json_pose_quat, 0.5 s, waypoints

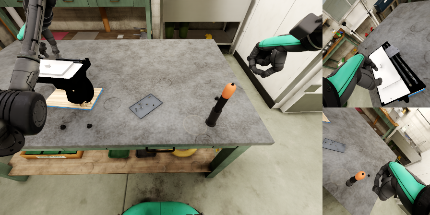R 472 -289 281, 1 0 -100, 97 26 1, 0, tips 17 42 105, 19 50 106, 7 44 65, -10 42 57, -21 41 52. L 634 416 258, -1 1 -100, -12 -99 -1, 13, tips 15 -27 124, 15 -67 125, 7 -43 74, -10 -41 66, -21 -39 60. Base. Camera 137 -1 530, 64 -1 -77, -1 -100 0
{"right": {"position": [0.472, -0.289, 0.281], "rotation": [0.003, 0.608, 0.794, 0.002], "gripper": 0.000, "thumb": [0.017, 0.042, 0.105], "index": [0.019, 0.050, 0.106], "middle": [0.007, 0.044, 0.065], "ring": [-0.010, 0.042, 0.057], "little": [-0.021, 0.041, 0.052]}, "left": {"position": [0.634, 0.416, 0.258], "rotation": [0.004, -0.998, 0.062, 0.004], "gripper": 0.013, "thumb": [0.015, -0.027, 0.124], "index": [0.015, -0.067, 0.125], "middle": [0.007, -0.043, 0.074], "ring": [-0.010, -0.041, 0.066], "little": [-0.021, -0.039, 0.060]}, "base": [0.000, 0.000, 0.000]}

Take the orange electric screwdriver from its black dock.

{"right": {"position": [0.472, -0.289, 0.280], "rotation": [0.002, 0.608, 0.794, 0.002], "thumb": [0.018, 0.044, 0.104], "index": [0.020, 0.049, 0.106], "ring": [-0.011, 0.042, 0.058]}, "left": {"position": [0.634, 0.416, 0.259], "rotation": [0.005, -0.998, 0.062, 0.004], "thumb": [0.015, -0.028, 0.124], "index": [0.015, -0.066, 0.125], "middle": [0.007, -0.043, 0.075], "ring": [-0.010, -0.041, 0.065]}, "base": [-0.017, -0.110, 0.002]}
